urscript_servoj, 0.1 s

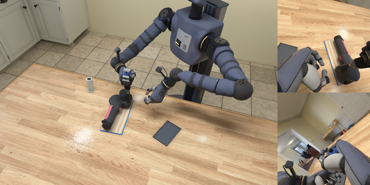R joints 48 11 -42 83 112 -43 26, 538 132 274, -51 86 3, 86 50 7, 0, tips 36 65 101, 20 38 69, 6 36 70, -9 30 65, -21 29 64. L joints 92 65 -101 131 48 -58 144, 505 162 151, 27 -72 -64, -70 -61 38, 3, tips 18 -33 106, 18 -60 108, 6 -43 74, -10 -41 66, -21 -39 60. Torso joints 610. Base. Camera 992 856 1016, -38 -60 -70, -84 53 0
servoj([0.8377, 0.1972, -0.7350, 1.4424, 1.9489, -0.7581, 0.4495]) # right
rq_move(255) # right
set_thumb([0.036, 0.065, 0.101]) # right
set_index([0.020, 0.038, 0.069]) # right
set_middle([0.006, 0.036, 0.070]) # right
set_ring([-0.009, 0.030, 0.065]) # right
set_little([-0.021, 0.029, 0.064]) # right
servoj([1.5989, 1.1333, -1.7654, 2.2873, 0.8392, -1.0047, 2.5220]) # left
rq_move(246) # left
set_thumb([0.018, -0.033, 0.106]) # left
set_index([0.018, -0.060, 0.108]) # left
set_middle([0.006, -0.043, 0.074]) # left
set_ring([-0.010, -0.041, 0.066]) # left
set_little([-0.021, -0.039, 0.060]) # left
set_torso([0.610])
set_base([0.000, 0.000, 0.0000])

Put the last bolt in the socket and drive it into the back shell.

servoj([0.8390, 0.2071, -0.7372, 1.4540, 1.9441, -0.7578, 0.4577]) # right
set_thumb([0.034, 0.069, 0.099]) # right
set_index([0.022, 0.043, 0.054]) # right
set_middle([0.006, 0.043, 0.052]) # right
set_ring([-0.011, 0.045, 0.056]) # right
set_little([-0.021, 0.039, 0.049]) # right
servoj([1.5990, 1.1336, -1.7654, 2.2884, 0.8387, -1.0052, 2.5226]) # left
rq_move(245) # left
set_middle([0.006, -0.044, 0.075]) # left
set_little([-0.021, -0.039, 0.059]) # left
set_base([0.000, 0.000, -0.0002])
